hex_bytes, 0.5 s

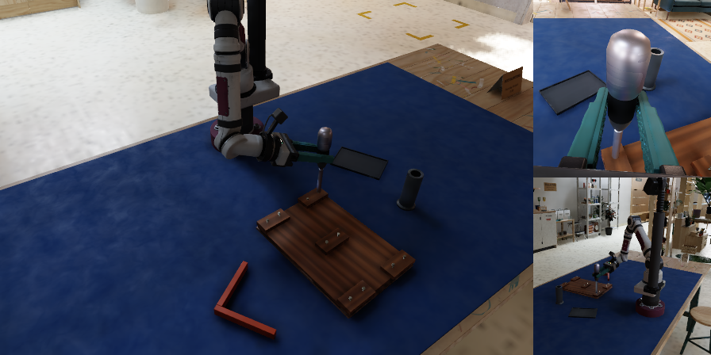R 147 588 776, 91 32 26, 27 1 -96, 29. Camera 741, 0 65 76, 100 -1 0

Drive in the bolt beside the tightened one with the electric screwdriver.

7F37F4803800800800FFF
